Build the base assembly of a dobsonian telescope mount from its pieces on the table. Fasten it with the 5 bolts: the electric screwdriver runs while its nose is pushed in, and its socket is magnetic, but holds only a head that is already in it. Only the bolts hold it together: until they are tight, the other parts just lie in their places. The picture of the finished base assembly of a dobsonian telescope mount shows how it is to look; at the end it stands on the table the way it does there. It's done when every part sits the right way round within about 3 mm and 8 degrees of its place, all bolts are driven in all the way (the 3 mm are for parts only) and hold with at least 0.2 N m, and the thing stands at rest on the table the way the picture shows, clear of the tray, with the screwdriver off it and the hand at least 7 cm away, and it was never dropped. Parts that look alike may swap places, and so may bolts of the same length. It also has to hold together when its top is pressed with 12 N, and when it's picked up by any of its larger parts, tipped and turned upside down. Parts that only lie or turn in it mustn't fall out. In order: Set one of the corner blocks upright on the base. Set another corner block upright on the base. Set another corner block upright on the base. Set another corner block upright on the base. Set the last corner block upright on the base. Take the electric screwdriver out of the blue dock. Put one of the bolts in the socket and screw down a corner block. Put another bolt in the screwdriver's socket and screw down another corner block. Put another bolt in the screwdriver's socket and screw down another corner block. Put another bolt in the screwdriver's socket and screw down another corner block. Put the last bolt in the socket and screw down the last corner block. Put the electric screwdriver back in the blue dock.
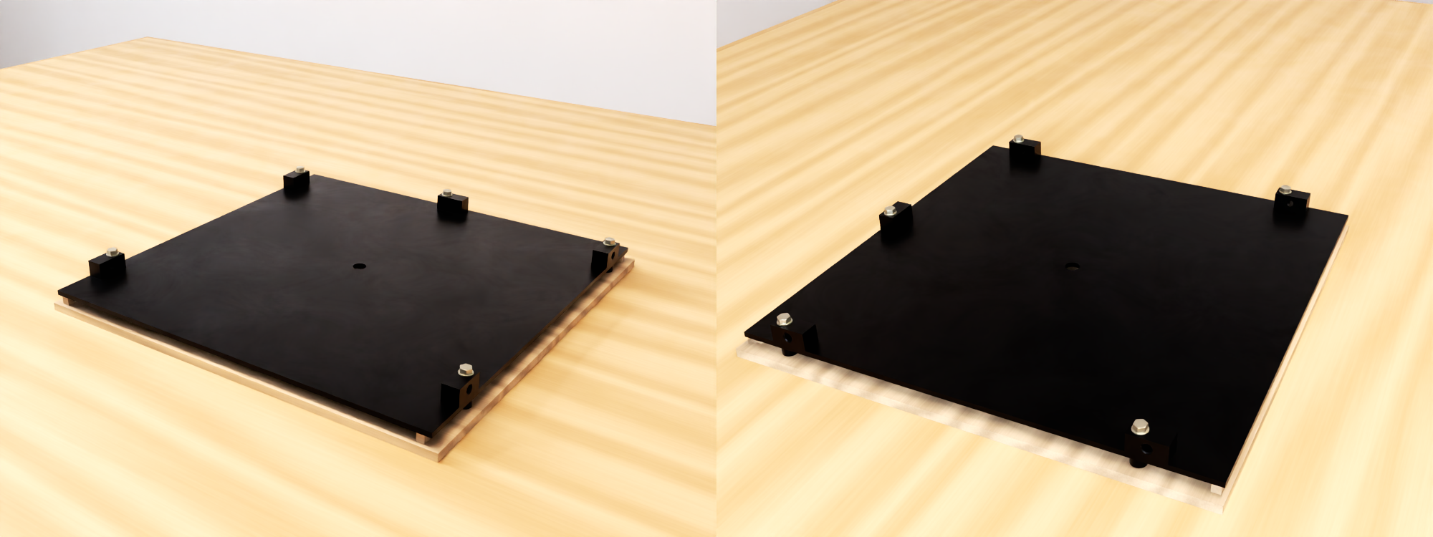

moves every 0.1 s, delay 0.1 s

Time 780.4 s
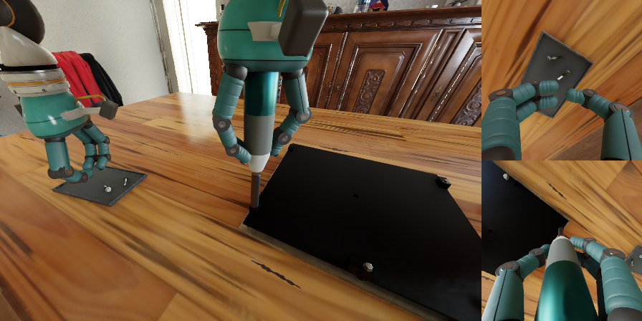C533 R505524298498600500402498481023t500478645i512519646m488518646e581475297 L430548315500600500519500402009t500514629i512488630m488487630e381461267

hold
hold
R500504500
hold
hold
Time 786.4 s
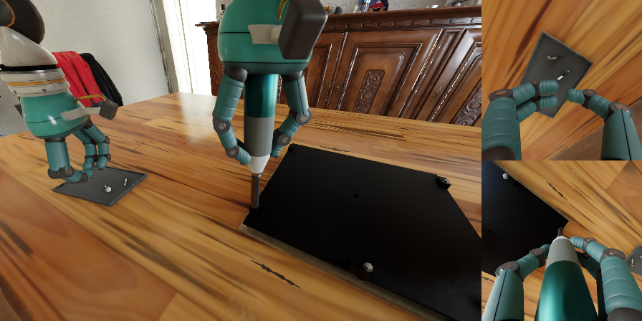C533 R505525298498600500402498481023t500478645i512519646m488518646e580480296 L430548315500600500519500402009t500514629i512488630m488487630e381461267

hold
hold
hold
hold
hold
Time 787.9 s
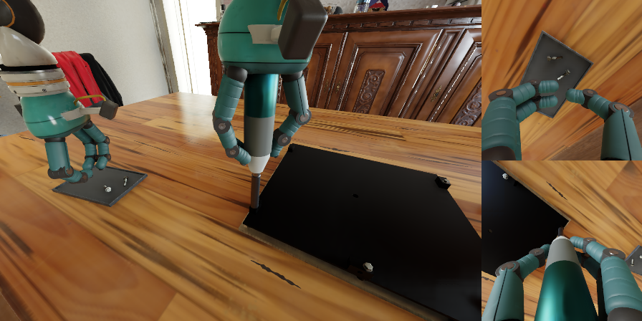C533 R505525298498600500402498481023t500478645i512519646m488518646e580480296 L430548315500600500519500402009t500514629i512488630m488487630e381461267

hold
hold
hold
hold
hold
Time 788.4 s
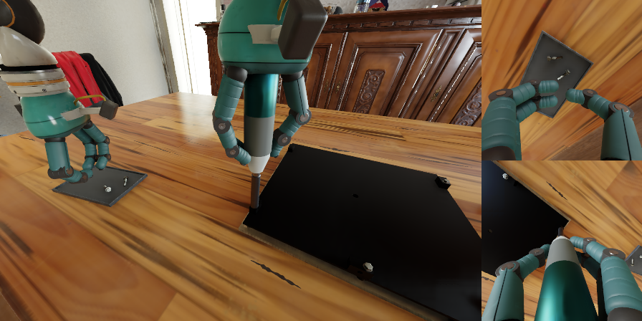C533 R505525298498600500402498481023t500478645i512519646m488518646e580480296 L430548315500600500519500402009t500514629i512488630m488487630e381461267

hold
hold
hold
hold
hold
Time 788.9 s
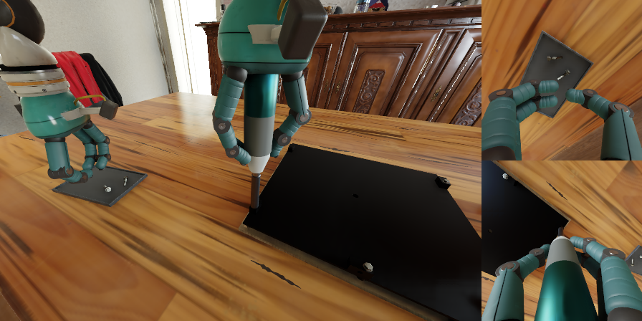C533 R505525298498600500402498481023t500478645i512519646m488518646e580480296 L430548315500600500519500402009t500514629i512488630m488487630e381461267

hold
hold
hold
hold
hold
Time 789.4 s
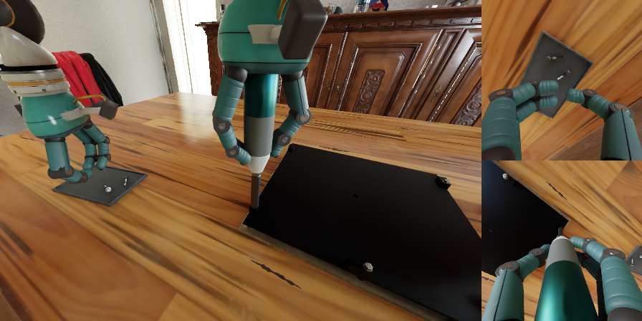C533 R505525298498600500402498481023t500478645i512519646m488518646e580480296 L430548315500600500519500402009t500514629i512488630m488487630e381461267

hold
hold
hold
hold
hold
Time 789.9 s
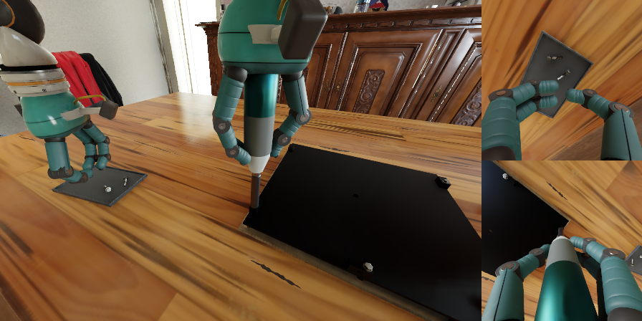C533 R505525298498600500402498481023t500478645i512519646m488518646e580480296 L430548315500600500519500402009t500514629i512488630m488487630e381461267

hold
hold
L500501500
R500502500e501497500 L500503500
R500501500e501492501 L501507500
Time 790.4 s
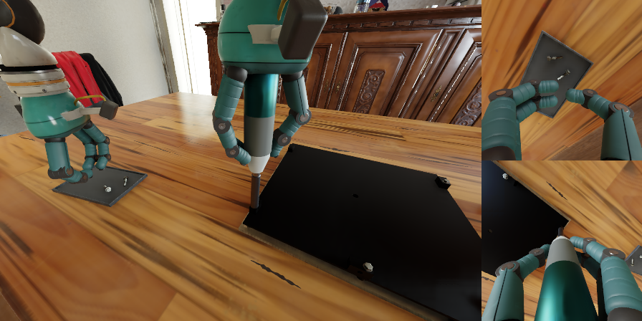C533 R505525298498600500402498481023t500478645i512519646m488518646e580480296 L430548315500600500519500402009t500514629i512488630m488487630e381461267

R500498500 L501511501
R500495500e501489502 L500514501
R500490500 L500515501500501500500
R500484500m500485495 L500515500
R500480500 L501512499
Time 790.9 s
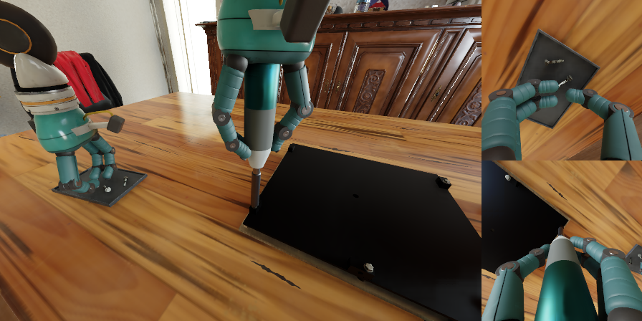C533 R506522298498600500402498481024t500478645i512519646m488518646e581475297 L430554315500600500518500402009t500514629i512488630m488487630e382464268

R500482500 L500509499
R500487500e499488502 L500506500
R500491500 L500504500
Re500492501
hold
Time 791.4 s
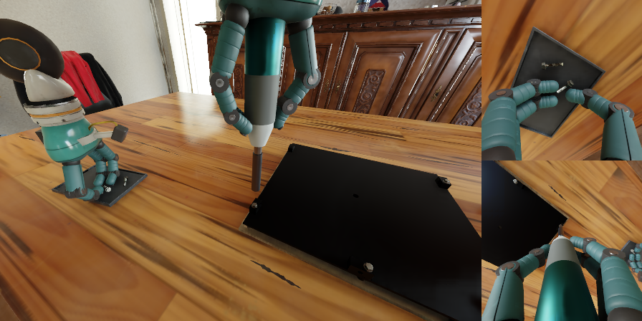C533 R506514298498600500402498481024t500478645i512519646m488518647e581470298 L430558315500600500518500402009t500514629i512488630m488487630e382466268

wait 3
R500499500
Lt500499501
Li500499501m500501501
Lt500495500i500505500m500505500
hold
Lt500496500i500505500m500505500
Lt500496500i500505500m500505500
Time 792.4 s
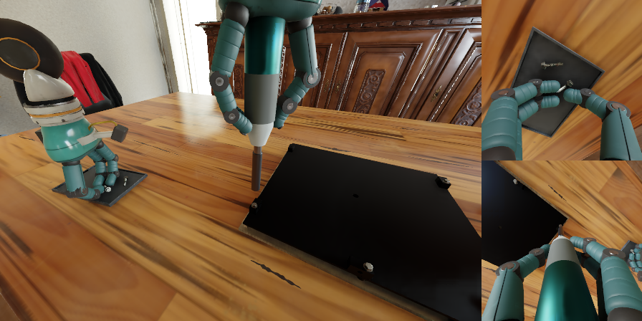C533 R506514298498600500402498481024t500478645i512519646m488518647e581469298 L430558315500600500518500402002t500510629i512491630m488491630e382466268

hold
Lt500500499i500501500m500501500
Lt500499499i500502499m500501499
Lm500501499
Lt500498499
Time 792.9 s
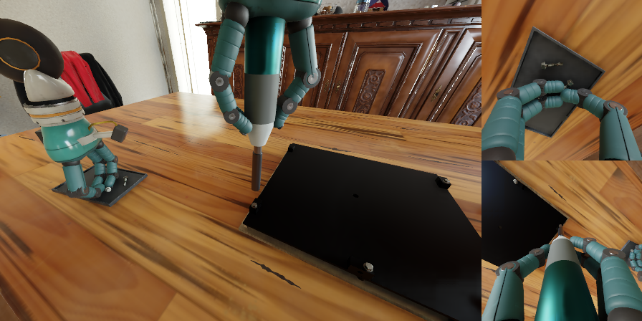C533 R506514298498600500402498481024t500478645i512519646m488518647e581469298 L430558315500600500518500402000t500507629i512495630m488495630e382466268

Lm500501499
hold
hold
Lm500501500
hold
hold
Lt500498499
hold
hold
Li500502499
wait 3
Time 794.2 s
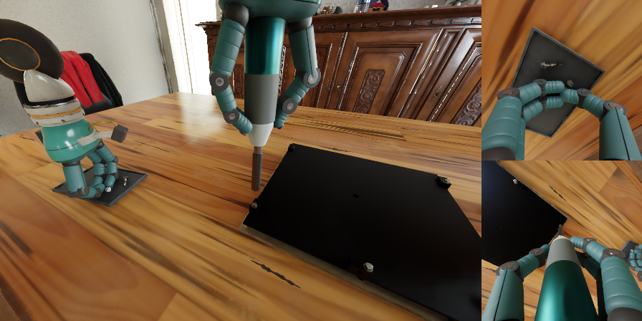C533 R506514298498600500402498481024t500478645i512519646m488518647e581469298 L430558315500600500518500402000t500507629i512495630m488496630e382466268

hold
hold
hold
hold
hold
hold
hold
hold
hold
hold
hold
hold
hold
hold
hold
hold
Rm500485494
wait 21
L500500500
L500498500
L500495500
L500491500
L501488500499499499500
L505484499499499496500
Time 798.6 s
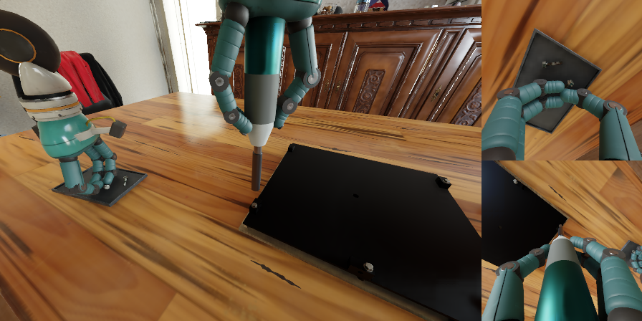C533 R506514298498600500402498481024t500478645i512519646m488518647e581469298 L430555315501600500518500402000t500507629i512495630m488496630e382465268

R500498500500499500500 L511483497498498491500
R500494500500495501500 L517484494496496485500
R499489499501490502500 L523486492493495480500
R498482498502482504500 L528489490491494476500
R498476497503474505500 L531491489490493473500
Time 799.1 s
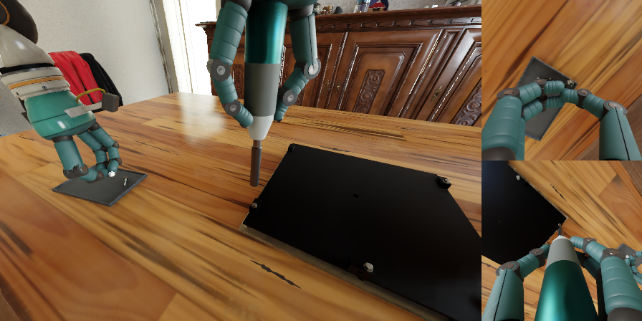C533 R505512298496600500404496473024t500478645i512519646m488518647e581468298 L438547313522597494522489403000t500506629i512495630m488496630e379464264

R498470496504467507500 L533490489490493472500
R497468496506463508500 L533490490489493472500
R498470496507461507500 L534491489488494472500
R498473495508461507500 L534492489488495472500e502528495
R497476495510462507500 L534492489487495472500
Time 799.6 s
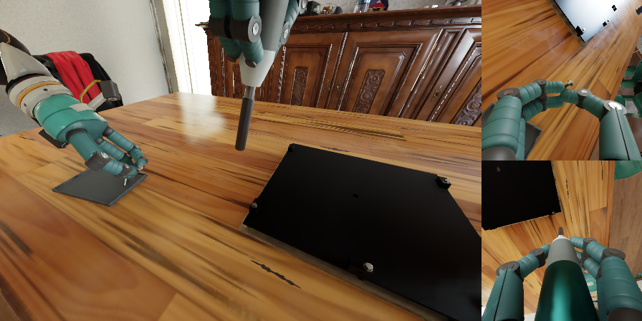C533 R504496296481598503445492417024t500478645i512519646m488518647e585462297 L459541306572567481519455413000t500506629i512495630m488496630e377474260

R497480496510464507500 L535492489487496472500
R497487497510468506500 L535494488486497473500
R496494498508476504500 L533493490487497475500
R494501500506484503500 L530492491489498478500
R492508501504490502500 L526491491491499483500
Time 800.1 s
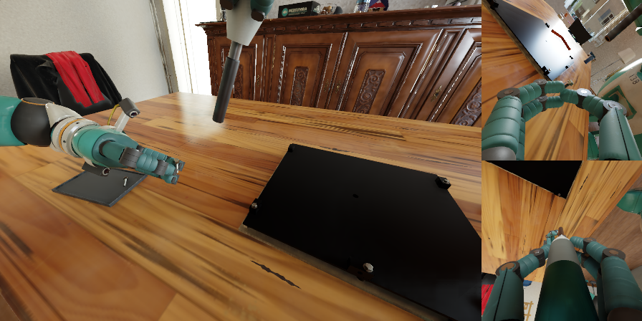C533 R501489294469595505499505400024t500478645i512519646m488518647e588463296 L479536300595520476496431428000t500506629i512495630m488496630e382494258

R492513502 L520491494494500489500i500502499
R492514502 L514493496497500494500e506506501
R493513502 L508495498499500497500
R494510501 L503497499
R496507501 L501500499
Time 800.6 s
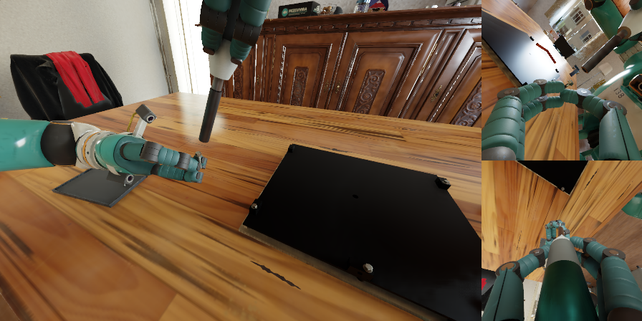C533 R497496295467594506505508400024t500478645i512519646m488518647e586467296 L487532297597503475485427433000t500506629i512495630m488496630e387503257

R498503500
hold
R500499500
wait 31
Lt500499500
hold
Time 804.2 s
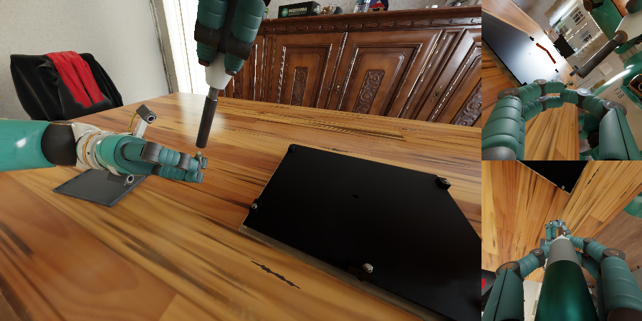C533 R496497296467594506505508400024t500478645i512519646m488518647e585469296 L487532297597503475485427434000t500506629i512495630m488496630e387503257

hold
Li500503499
Lm500501500
hold
Lt500498499
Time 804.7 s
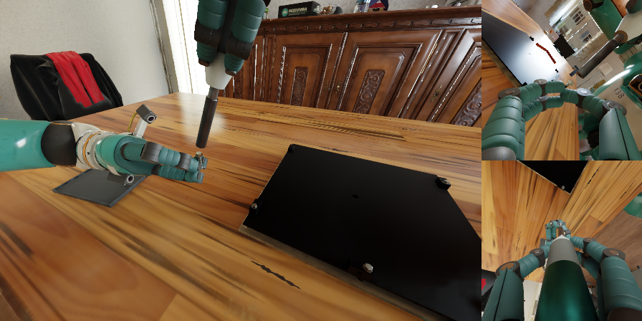C533 R496497296467594506505508400024t500478645i512519646m488518647e585469296 L487532297597503475485427434000t500506629i512496630m488496630e387503257

Lm500502499
hold
hold
Li500503498
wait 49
R500501500
R500504500
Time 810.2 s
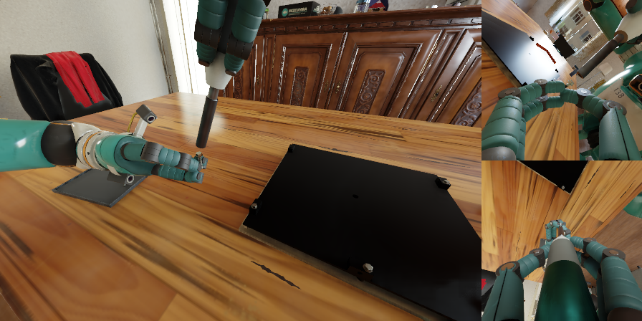C533 R496497296467594506505508400024t500478645i512519646m488518647e585469296 L487532297597503475485427434000t500506629i512496630m488496630e387503257

R500505500
R500503500 L500499500
R500502500
R500502500
R500502500
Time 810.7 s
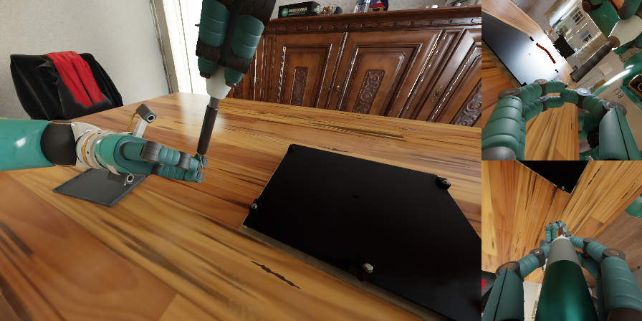C533 R496500296467594506505508400024t500478645i512519646m488518647e586470296 L487532297597503475485427434000t500506629i512496630m488496630e387503257

R500501500
R500500500 Li500502499
R499500500
R497500501500500499500
R496499501500500498500
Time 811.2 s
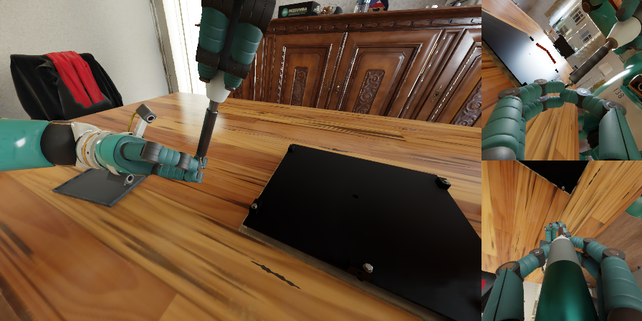C533 R496501296467594506505508400023t500478645i512519646m488518647e586471296 L487532297597503475485427434000t500506629i512496630m488496630e387503257

R495499501499500497500
R494499501499500496500
R494498501498502495500
R493497501497506494500
R493498502496511494500
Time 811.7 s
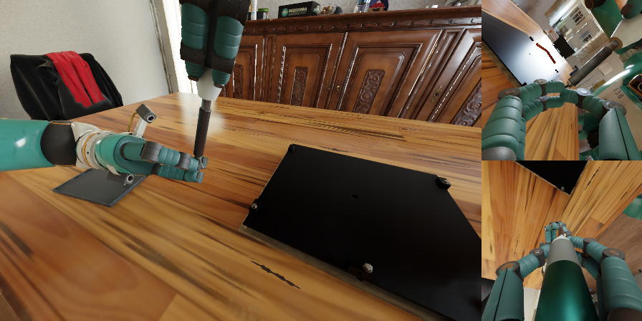C533 R493500297474597504503505400023t500478645i512519646m488518647e580468298 L487532297597503475485427434000t500506629i512495630m488496630e387503257

R494498502495515494500
R495498502495518495500
R495499501495518495500 Lt500497498
R496499501496518497500
R498499501497518499500
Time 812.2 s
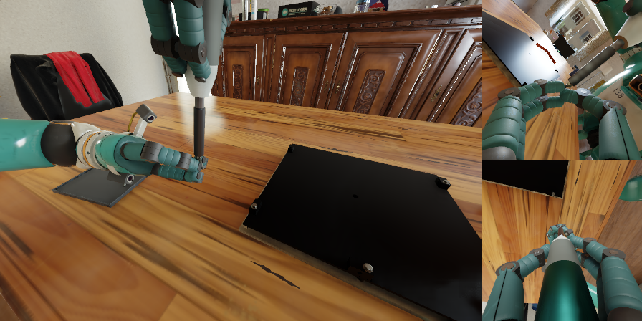C533 R490500297484599501476497403023t500478645i512519646m488518647e571465300 L487532297597503475485427434000t500506629i512495630m488496630e387503257

R500500500497518499500
R500500500497518499500
R499500500497518500500
R499500500498518500500
R500500500498518500500
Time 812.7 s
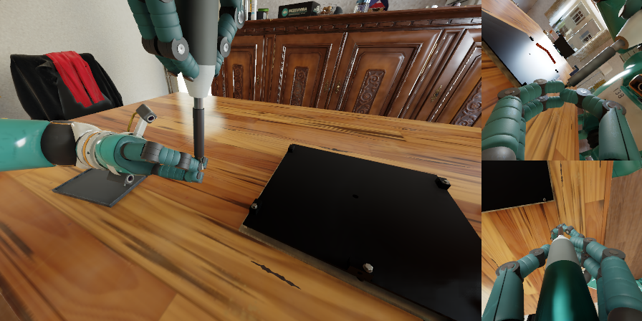C533 R490500298486599501442492419023t500478645i512519646m488518647e569465300 L487532297597503475485427434000t500506629i512495631m488496630e387503257

R500499500498518500500
R499499500497518500500
R499499500497517499500i500480491
R499499500498517499500e499495501
R499499500498518500500
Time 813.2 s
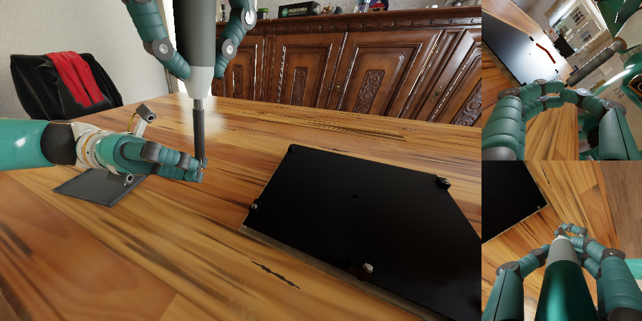C533 R489500298487599501418490444024t500478645i512519646m488518647e568464300 L487532297597503475485427434000t500506629i512495631m488496630e387503257

R499499500498518500500
R499498500498518500500
R499499500497518500500
R500500500497518500500
R500500500498517500500
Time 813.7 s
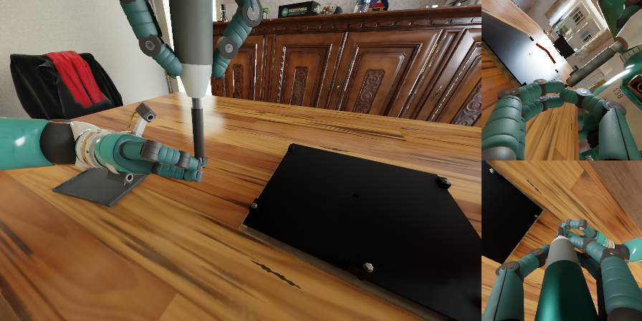C533 R489500298488599501404489476023t500478645i512519646m488518647e568463301 L487531297597503475485427434000t500506629i512495631m488496630e387503258

R499500500498518500500
R499499500498518500500
R499499500498518499500
R499499499498518499500
R499500499498518500500e500493500 Lt500498499
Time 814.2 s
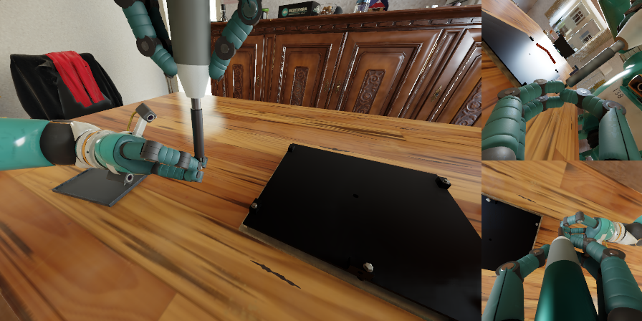C533 R488500298490599502401490510023t500478645i512519646m488518647e566463301 L487531297597503475485427434000t500506629i512495631m488496630e387503257

R497500500498514497500e495484500
R494499502498508494500 Li500503498
R494499501498504495500
hold
R500498500
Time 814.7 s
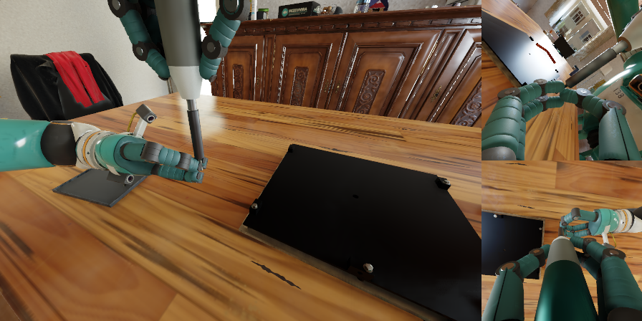C533 R487501299497600501404497529024t500478645i512519646m488518647e562458301 L487532297597503475485427434000t500506629i512495631m488496630e387503257

R501497499
hold
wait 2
R500498500
hold
hold
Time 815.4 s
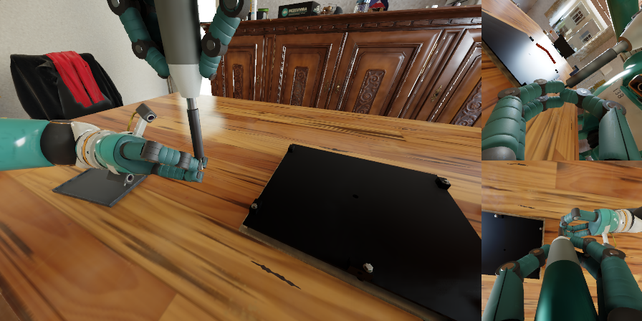C533 R487500299497600501404497529024t500478645i512519646m488518647e562458301 L487532297597503475485427433000t500506629i512495631m488496630e387503257

hold
hold
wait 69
L500501500t500499499i500501499m500500499
Ri500480492 Lt500503499i500497499m500496500
Lt500508501i500491500m500490501
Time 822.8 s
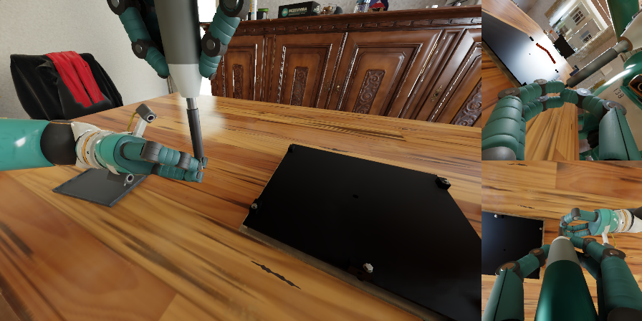C533 R487500299497600501404497529024t500478645i512519646m488518647e562458301 L487532297597503475485427433000t500507629i512495631m488496629e387503257

Lt500509501i500490500m500489501
Lt500508501m500492501
Lt500504500
hold
hold
L498500500
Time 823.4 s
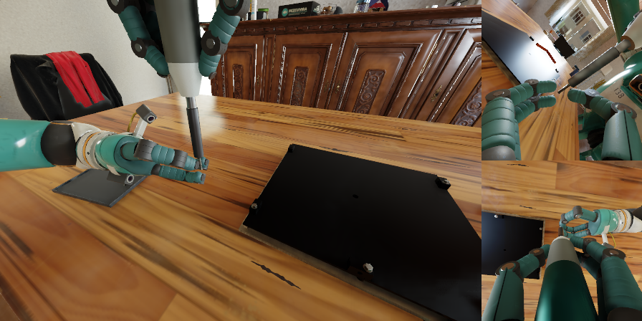C533 R487500299497600501404497529024t500478645i512519646m488518647e562457301 L487532297597503475485427434014t500517630i512485630m488485631e387503257

R500498500 L495500501t500499500
R500496500 L490501502
R500493500500499499500 L485502504499500501500
R503493504500497499500 L480502506497499503500
R508494510500493500500e510491499 L477501507494499507500
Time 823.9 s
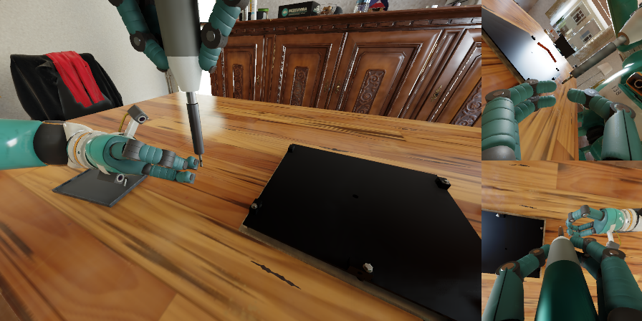C533 R487498299498600501404498528024t500478645i512519646m488518647e561457301 L482533299597504475486426434014t500516630i512485630m488485631e386502257

R516497518500487500500 L477501508490499513500i500501500m500501500
R524500526500480500500e523497498 L479501509485498519500
R529504532500476500500 L482502508481495523500
R532506535500473500500 L483501509479492526500
R534508536500471500500 L483501509478490528500t500499500e493457511
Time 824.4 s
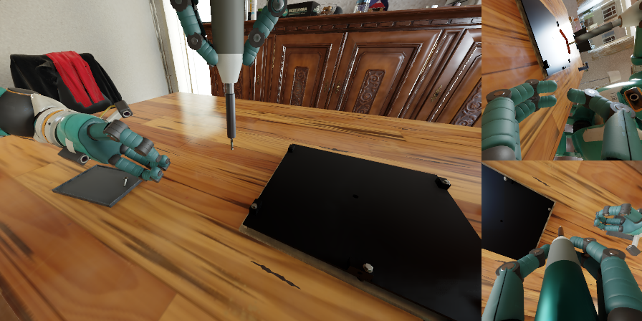C533 R499499312497600499400497494024t500478645i512519646m488518647e571455300 L470534303593529477517411457013t500516630i512486630m488486631e380489258

R534509537501471500500 L484502509479488528500
R534510537501471500500 L484503509480486528500
R534510537500470500500 L484503508481483527500
R534512537500470499500 L483504508482481527500i500501500m500501500
R534513537501471500500e510502496 L484505509484479527500e508466510
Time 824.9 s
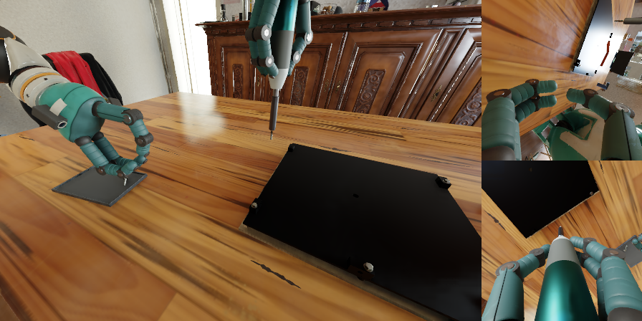C533 R518504332498600498418497442023t500478645i512519646m488518647e582459298 L460536308574565482566425502012t500515630i512486630m488486631e378468263

R531514534501473500500 L484506509486477526500
R527515528501476500500 L484507509487476526500
R519518519500483500500 L484510508489475525500t500499499m500501500
R511514513500490500500 L485509509492473525500t500499500
R505511507501494500500 L485509508494472524500e522473516
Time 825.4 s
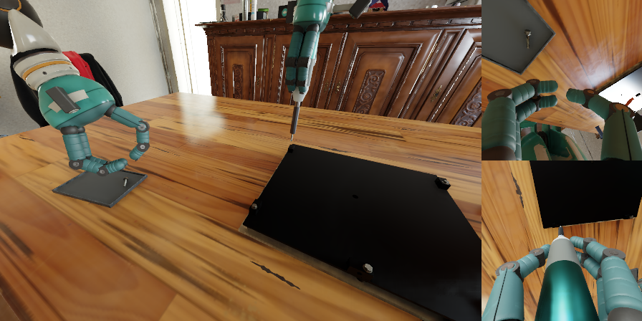C533 R532514347499600497448497414023t500478645i512519646m488518647e586463296 L451541313542590490581468550010t500515629i512487630m488487631e384452269

R501507502 L485510508496471524500
R500503500 L485510508499472522500
R500500500 L487510507501475519500
L490509505501480515500
L494505504501486510500
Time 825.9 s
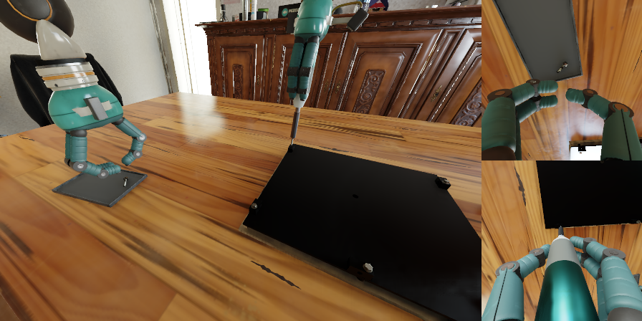C533 R533517348499600498452497413023t500478645i512519646m488518647e586464297 L443546318510600498555496583010t500514630i512487630m488487630e396441277

L497502502501492506500
hold
hold
hold
Rm500484494
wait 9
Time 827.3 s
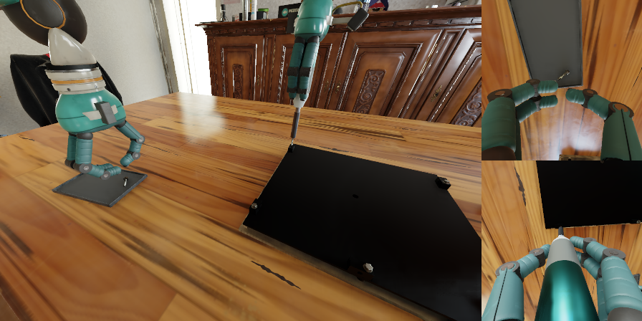C533 R533517348499600498451497413023t500478645i512519646m488518647e586464296 L441548319500600500544500590010t500514630i512487630m488487630e401439280

hold
hold
hold
hold
hold
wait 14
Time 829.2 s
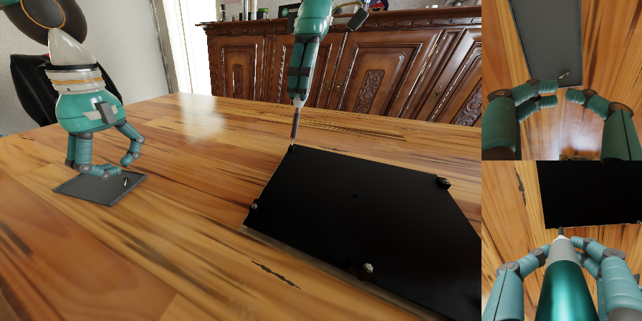C533 R533517348499600498451497413023t500478645i512519646m488518647e586464296 L441548319500600500544500590010t500514630i512487630m488487630e401439280

hold
hold
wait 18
R499501499
R499502499
R499503500
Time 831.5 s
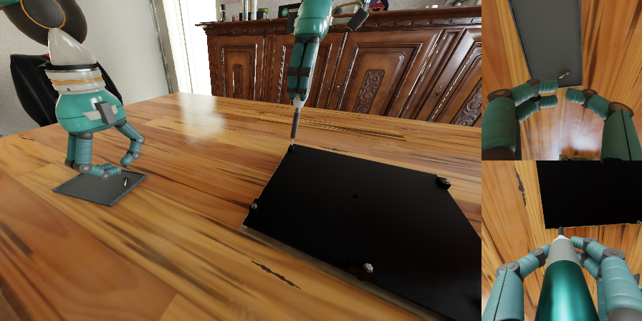C533 R533517348499600498451497413023t500478645i512519646m488518647e586465296 L441548319500600500544500590010t500514630i512487630m488487630e401439280

R500502500
R500501500
R500501500
R500501500
hold
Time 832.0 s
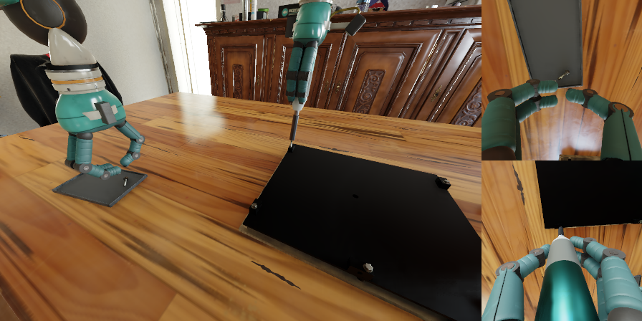C533 R532518348499600498451497413023t500478645i512519646m488518647e586465296 L441548319500600500544500590010t500514630i512487630m488487630e401439280

R500502500 L500501500
hold
hold
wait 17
R500501499
R500499500
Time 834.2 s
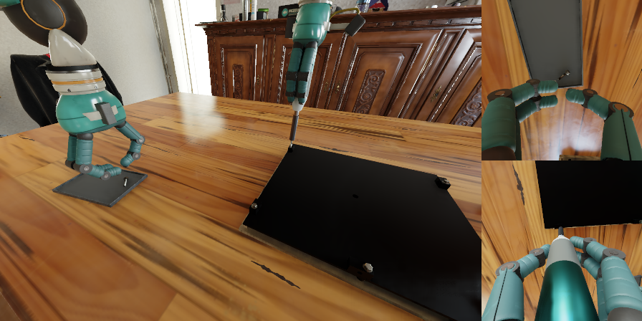C533 R532519348499600498451497413023t500478645i512519646m488518647e586465297 L441548319500600500544500590010t500514630i512487630m488487630e401439280

R501497500
R501496500
R501497499
hold
R500501500
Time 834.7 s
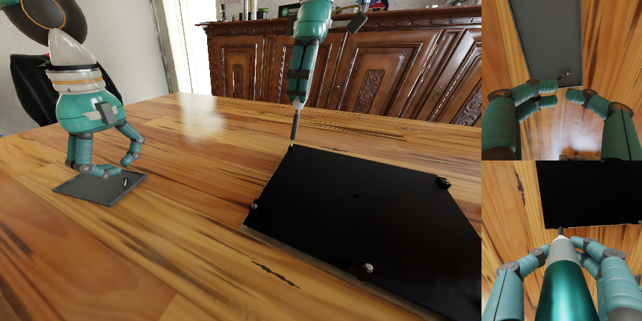C533 R533518348499600498451497413023t500478645i512519646m488518647e586465296 L441548319500600500544500590010t500514630i512487630m488487630e401439280

R500502500
R500502499
R500501499
hold
hold
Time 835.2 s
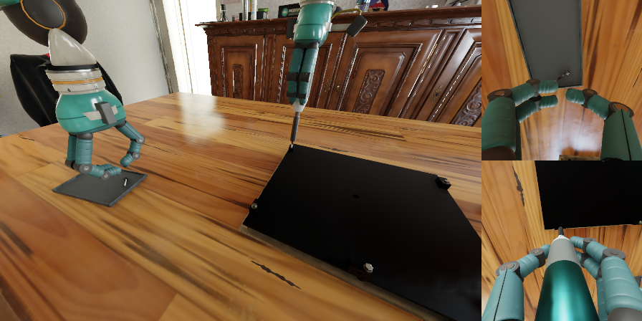C533 R533519348499600498451497413023t500478645i512519646m488518647e586466296 L441548319500600500544500590010t500514630i512487630m488487630e401439280

hold
hold
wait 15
R500500500
R499502501
R499503501
